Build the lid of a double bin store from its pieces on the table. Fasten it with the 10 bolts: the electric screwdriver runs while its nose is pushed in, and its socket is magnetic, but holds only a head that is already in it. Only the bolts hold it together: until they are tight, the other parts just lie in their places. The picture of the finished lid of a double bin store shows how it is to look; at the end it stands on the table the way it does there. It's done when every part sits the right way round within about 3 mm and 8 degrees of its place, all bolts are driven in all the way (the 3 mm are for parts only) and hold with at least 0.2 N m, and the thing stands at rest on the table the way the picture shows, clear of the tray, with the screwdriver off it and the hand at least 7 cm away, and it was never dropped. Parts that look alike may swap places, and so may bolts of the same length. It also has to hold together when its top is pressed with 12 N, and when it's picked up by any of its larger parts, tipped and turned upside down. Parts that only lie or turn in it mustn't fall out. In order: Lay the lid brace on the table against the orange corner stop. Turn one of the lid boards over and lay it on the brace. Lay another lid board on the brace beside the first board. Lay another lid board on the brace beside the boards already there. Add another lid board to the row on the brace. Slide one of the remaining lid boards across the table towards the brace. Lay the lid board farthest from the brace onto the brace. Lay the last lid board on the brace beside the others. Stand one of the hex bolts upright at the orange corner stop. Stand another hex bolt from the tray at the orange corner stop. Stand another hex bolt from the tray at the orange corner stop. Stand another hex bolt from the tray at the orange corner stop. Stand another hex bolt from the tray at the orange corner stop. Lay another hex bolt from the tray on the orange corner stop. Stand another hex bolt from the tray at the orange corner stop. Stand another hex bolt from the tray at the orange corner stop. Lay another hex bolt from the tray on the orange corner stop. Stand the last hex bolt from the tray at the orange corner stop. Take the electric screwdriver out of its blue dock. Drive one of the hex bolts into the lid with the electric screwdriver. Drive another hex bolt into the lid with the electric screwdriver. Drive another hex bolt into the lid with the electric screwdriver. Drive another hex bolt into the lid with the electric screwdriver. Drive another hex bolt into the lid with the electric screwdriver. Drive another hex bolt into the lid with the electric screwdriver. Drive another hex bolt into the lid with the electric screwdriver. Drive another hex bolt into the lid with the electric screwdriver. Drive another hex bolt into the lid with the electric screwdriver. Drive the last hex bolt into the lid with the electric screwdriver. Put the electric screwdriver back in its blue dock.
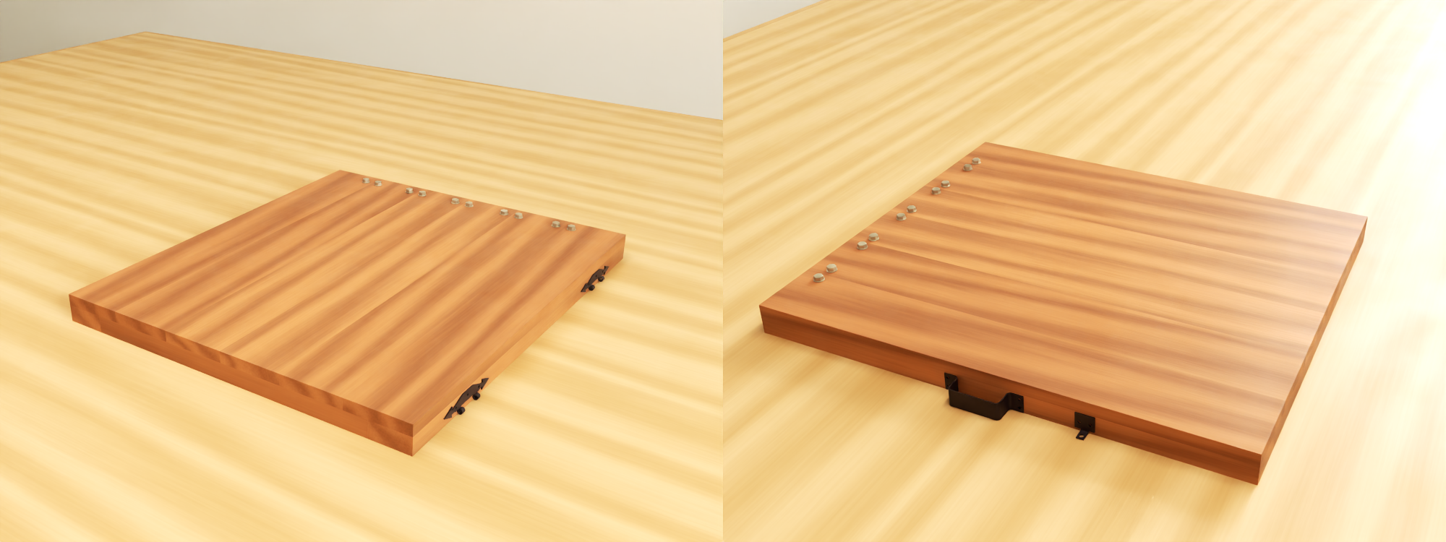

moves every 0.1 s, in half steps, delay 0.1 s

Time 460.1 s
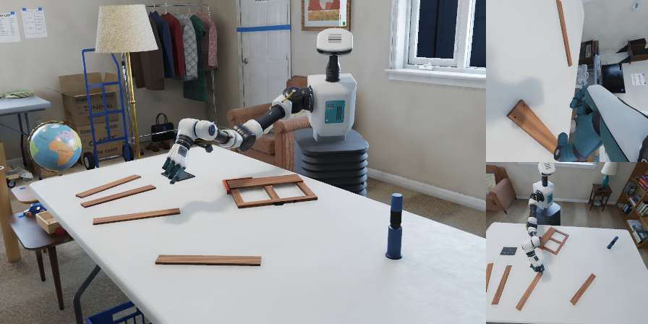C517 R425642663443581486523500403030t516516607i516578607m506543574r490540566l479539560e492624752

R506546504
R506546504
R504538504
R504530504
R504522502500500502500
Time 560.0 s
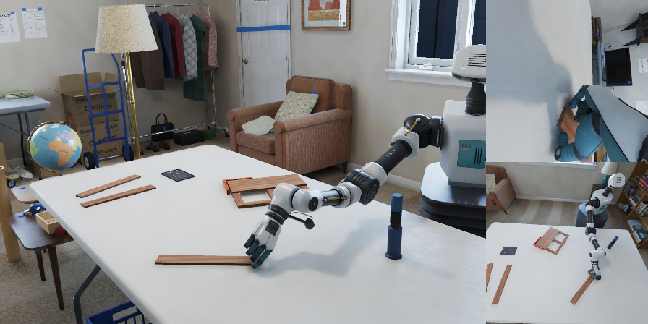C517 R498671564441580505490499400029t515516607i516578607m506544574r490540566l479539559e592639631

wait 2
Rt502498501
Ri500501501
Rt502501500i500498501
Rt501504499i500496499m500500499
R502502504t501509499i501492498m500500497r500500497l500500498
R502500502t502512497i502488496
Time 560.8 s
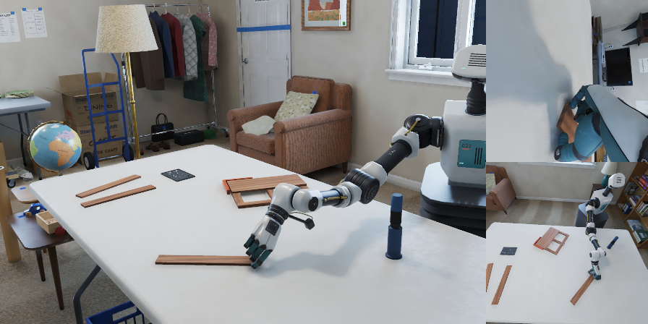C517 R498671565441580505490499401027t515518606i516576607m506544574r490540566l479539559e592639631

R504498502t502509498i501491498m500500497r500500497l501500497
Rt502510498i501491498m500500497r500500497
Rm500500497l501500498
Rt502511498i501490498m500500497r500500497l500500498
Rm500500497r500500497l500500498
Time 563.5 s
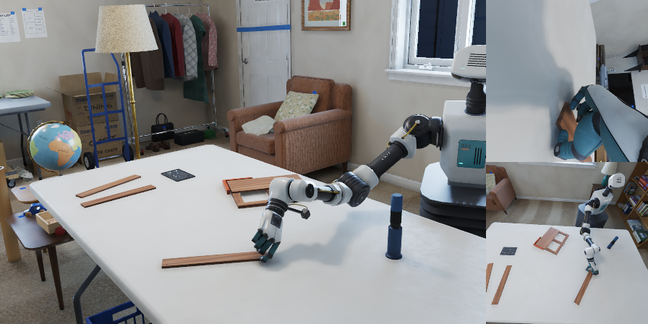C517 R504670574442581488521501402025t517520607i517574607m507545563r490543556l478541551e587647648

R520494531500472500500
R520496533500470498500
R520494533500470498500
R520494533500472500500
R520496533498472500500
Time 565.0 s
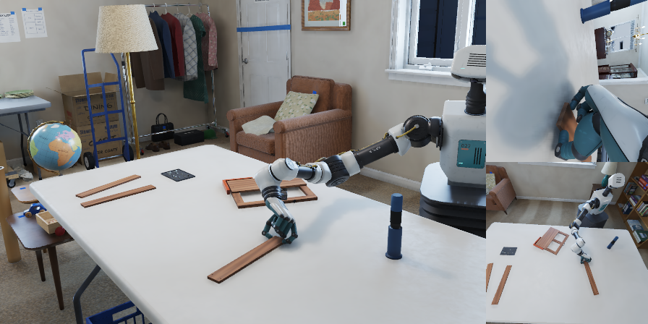C517 R518670595464581453580501440025t516520607i517574607m507545563r490543556l478541551e577639678

R522496533502472498500
R520496533502472500500
R520496531500472500500
R522498531500472500500
R520496529500472500500
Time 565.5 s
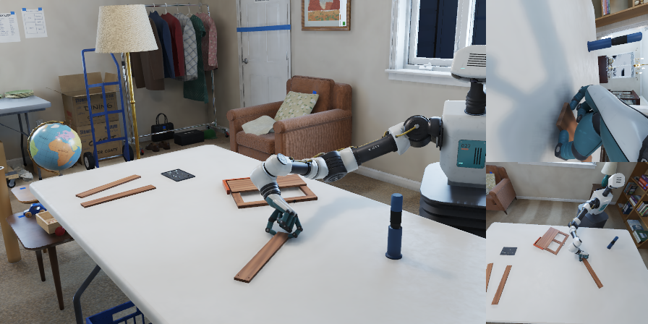C517 R523670603477581446592501461025t516520607i517574607m507545563r490543556l478541551e576636680

R518496527500476500500
R515496521500478500500
R515498519500482500500
R515498515500486500500
R511500515502490500500
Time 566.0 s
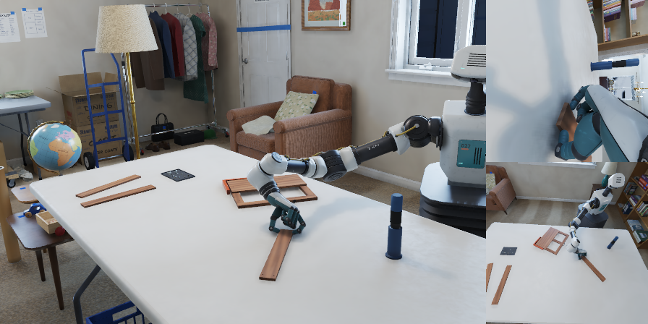C517 R526671608487581443597500478025t516520607i517574607m507545563r490543556l478541551e576635679

hold
R506498504500496500500
hold
hold
R504498502
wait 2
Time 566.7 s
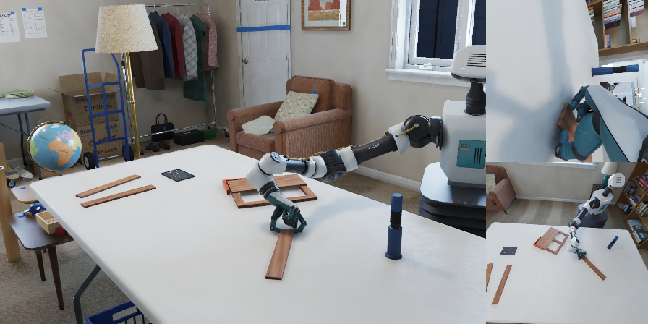C517 R527671609489581443598500481025t515520607i516575607m507545563r490543556l478541551e576635678

Rt500510497i501491497
Rt500505499i501496499
Rt500499500i500501500
Rt499497501i500503500
hold
Rt499498501
hold
hold
Ri499501500
Rt500499500
Rt501499500
hold
hold
Rt502499501
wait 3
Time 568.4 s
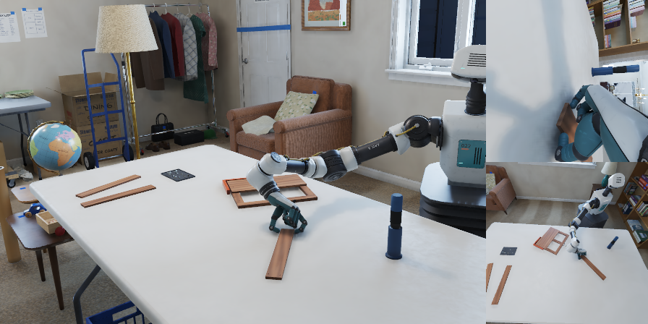C517 R527671609489581443598501481030t515516608i516578607m507545563r490543556l478541551e576635679

hold
hold
Rt502500500
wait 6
Rt503500500
hold
Rt502500501
hold
Rt501499501
hold
Rt500499501
hold
hold
Rt500499501
hold
Rt499499501
hold
hold
hold
Rt500499500
hold
Rt499500500
hold
Rt500500501
hold
hold
hold
hold
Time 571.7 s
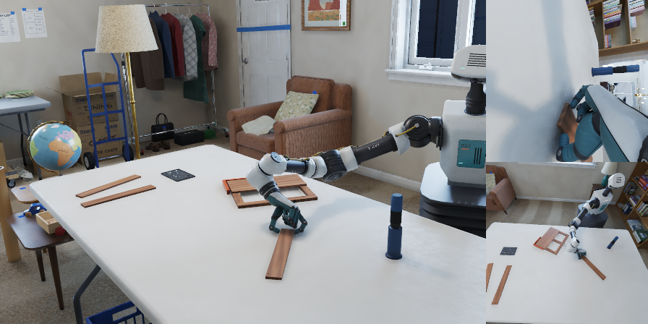C517 R527671609489581443598500481030t513516609i516578607m507545563r490543556l478541551e576635679

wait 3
R504494502t501500500
R504492500
R504488500t501500499
R504484502t502500499m500499505r500498504l500500503
R502480504m500499506l500499503
R502476504m500500507r500498507l501498506
R502470498i500500501m500500506l500499504
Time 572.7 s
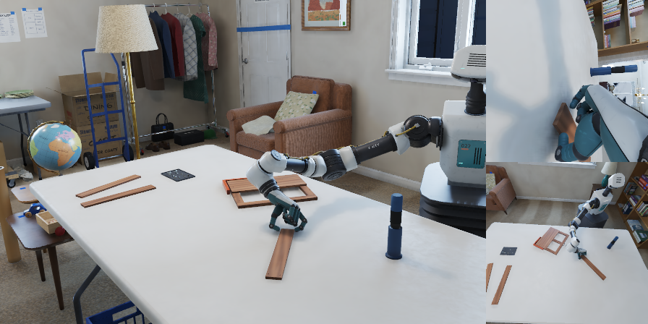C517 R527668609489581443598500481030t515516608i516578607m507544568r490541559l478541553e575634679

R497464492500502500500m500500505r500500504l500500503
R493462480502512500500t501499499r500500502l500500502
R486462467506528500500m500500502r500500502
R481464459508544497500r500500502
R479470457510558495500l500500501
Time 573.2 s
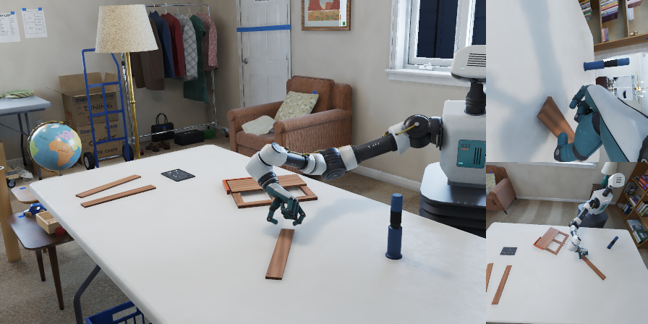C517 R524660604482583447595500469030t516516607i516578608m507544574r490541565l478540558e575632675

R481478459512566493500
R483482461510568493500
R484484463510568493500l501499501
R484488465507568491500
R486488465507570489500
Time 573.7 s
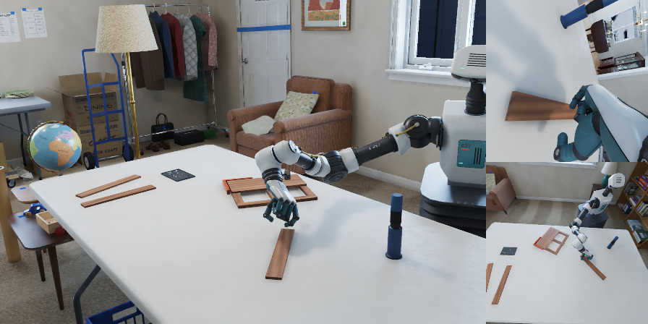C517 R518656595464589471564501423030t516516607i516578608m507544574r490541566l479539559e576637672

R488490465505570490500
R490490467505570490500
R490494471503568488500
R492494474501568488500
R494494476499568488500
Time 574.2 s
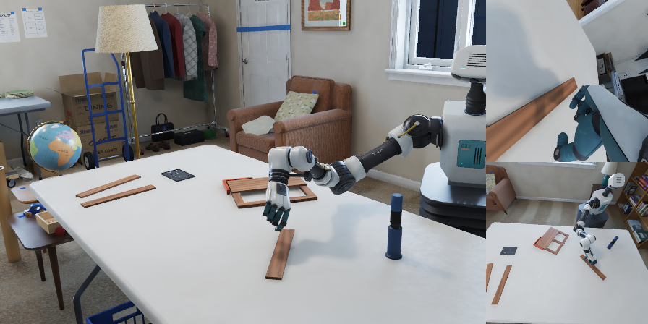C517 R514655587465593497509500400030t516516607i516578608m507544574r490541566l479539560e581643658

R494494476499570488500
R497496478499568488500
R499496480497568488500
R501496486495568490500
R503496488493570490500
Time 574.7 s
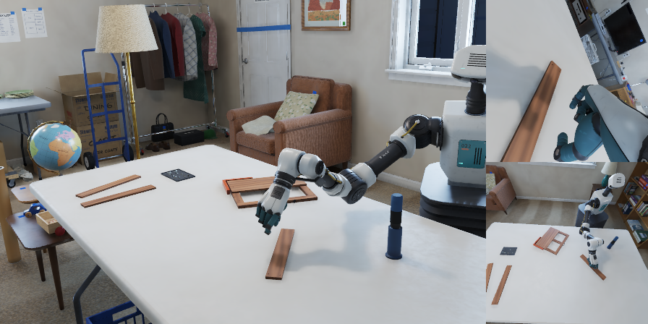C517 R513655582479597512452500412030t516516607i516578608m507544574r490541566l479539560e588644642

R505498490493568490500
R507498489491570491500
R509498491489568493500
R512500493490566495500
R512498495490564497500
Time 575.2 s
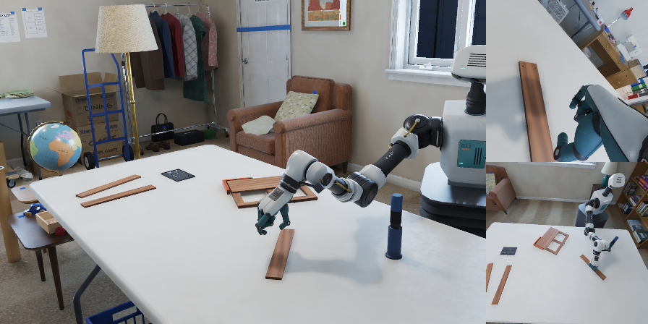C517 R515655579495599511411500455030t516516607i516578608m507544574r490541566l479539560e593642631

R512500495490560497500
R512498497490554499500
R514500499492546501500
R514498499492540501500
R512500499494534500500
